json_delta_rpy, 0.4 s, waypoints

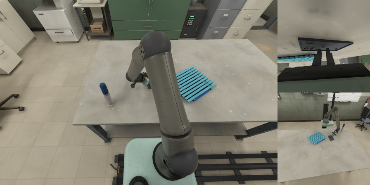R 576 38 27, 39 -65 -65, 86 51 0, 13. Base. Camera 5 149 674, 57 -1 -82, -2 -100 0

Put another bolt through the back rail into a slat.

{"arm": {"position": {"x": -0.1, "y": -0.2, "z": -11.6}}}
